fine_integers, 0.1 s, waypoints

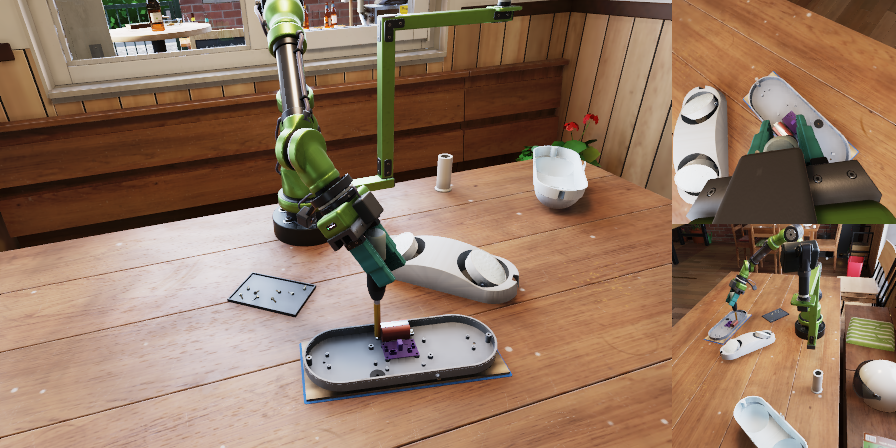R 443 24 161, 43 45 -78, 72 -70 -1, 35. Camera 967 -203 556, -84 24 -49, 30 95 -5
44333,2362,16074,-25274,-10584,-8750,3480

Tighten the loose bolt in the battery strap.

44246,2392,16613,-25068,-10924,-8646,0
